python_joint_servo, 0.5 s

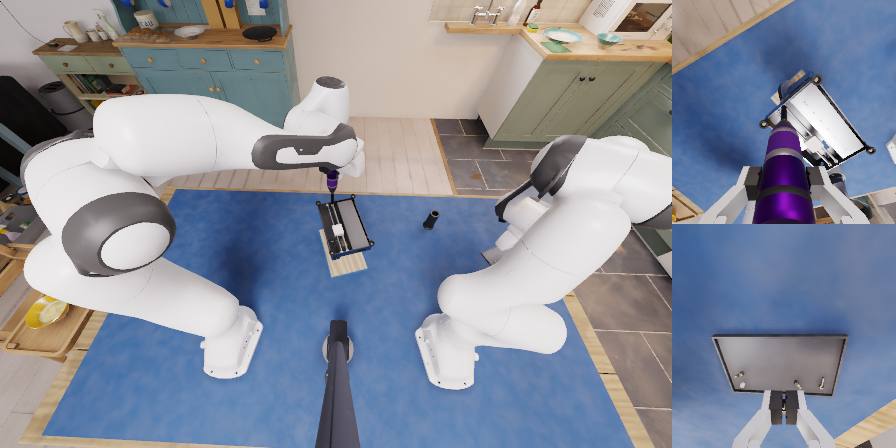R joints -22 20 -20 141 12 27 -74, 389 -677 61, -9 5 -99, 37 -92 -9, 3. L joints 20 -5 18 122 1 63 12, 474 37 353, 2 1 -100, -42 -91 -1, 37. Camera -90 3 901, 55 2 -83, 4 -100 0
right.servo_j([-0.377, 0.347, -0.348, 2.456, 0.213, 0.476, -1.287])
right.gripper.move(0.003)
left.servo_j([0.350, -0.094, 0.309, 2.122, 0.012, 1.099, 0.216])
left.gripper.move(0.037)

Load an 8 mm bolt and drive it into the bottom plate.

right.servo_j([-0.191, 0.234, -0.391, 2.422, 0.146, 0.893, -0.800])
right.gripper.move(0.006)
left.servo_j([0.350, -0.094, 0.309, 2.135, 0.014, 1.085, 0.214])
left.gripper.move(0.000)
